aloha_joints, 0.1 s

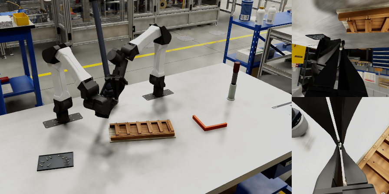R joints 21 -6 135 47 36 81, 209 -66 122, -26 77 -58, 88 44 19, 6. L joints 76 -6 116 27 111 17, 199 -53 139, 51 -53 -68, 76 65 5, 6. Camera 1417 -640 873, -75 47 -48, 52 85 2
[1.327, -0.103, 2.020, 0.466, 1.941, 0.297, 0.08, 0.375, -0.099, 2.350, 0.827, 0.626, 1.413, 0.07]

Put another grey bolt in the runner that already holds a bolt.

[1.327, -0.100, 2.015, 0.466, 1.945, 0.297, 0.04, 0.375, -0.099, 2.350, 0.828, 0.626, 1.415, 0.23]
